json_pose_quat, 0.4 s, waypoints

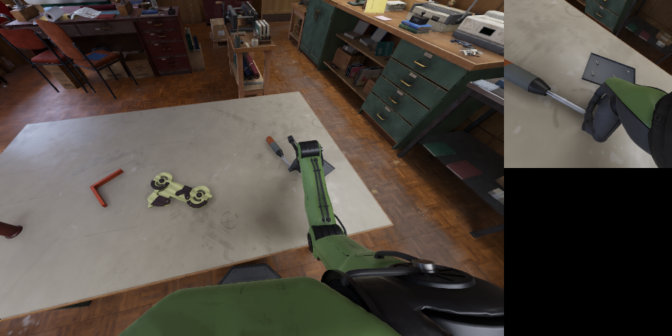R 556 -231 770, 5 42 -90, 39 -84 -37, 0, tips 18 41 106, 19 54 107, 7 45 64, -10 43 57. Base. Head -5 54. Camera 123 -7 1412, 59 -5 -81, -9 -100 0
{"arm": {"position": [0.556, -0.231, 0.770], "rotation": [0.207, -0.957, -0.189, -0.070], "gripper": 0.000, "thumb": [0.018, 0.041, 0.106], "index": [0.019, 0.054, 0.107], "middle": [0.007, 0.045, 0.064], "ring": [-0.010, 0.043, 0.057]}, "base": [0.000, 0.000, 0.000], "head": [-0.086, 0.941]}

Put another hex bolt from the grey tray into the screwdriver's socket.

{"arm": {"position": [0.558, -0.230, 0.771], "rotation": [0.208, -0.957, -0.189, -0.069], "thumb": [0.019, 0.043, 0.105], "index": [0.019, 0.051, 0.105]}}
